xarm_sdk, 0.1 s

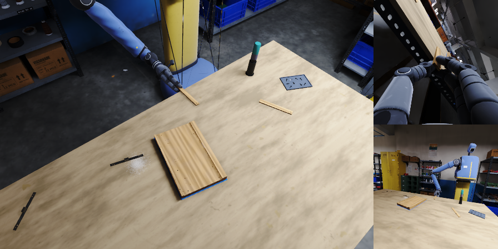R 536 -522 0, 100 0 -9, 7 -57 82, 0, tips 0 -9 176, 15 9 178, -15 4 175. Base. Camera 1316 -1073 954, -47 37 -80, 61 79 1
arm.set_servo_cartesian([535.6, -521.7, 0.0, 96.1, -34.9, 86.6])
arm.set_gripper_position(0)
arm.move_thumb(0.0, -8.6, 175.7)
arm.move_index(15.2, 8.9, 178.3)
arm.move_middle(-15.2, 3.7, 175.1)
base.move(0.0, 0.0, 0.0)

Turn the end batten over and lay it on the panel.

arm.set_servo_cartesian([535.4, -521.7, -0.1, 96.1, -34.9, 86.6])
arm.move_thumb(0.0, 8.2, 166.8)
arm.move_index(15.2, -8.1, 171.3)
arm.move_middle(-15.2, -4.3, 172.1)
base.move(0.0, 0.1, 0.0)
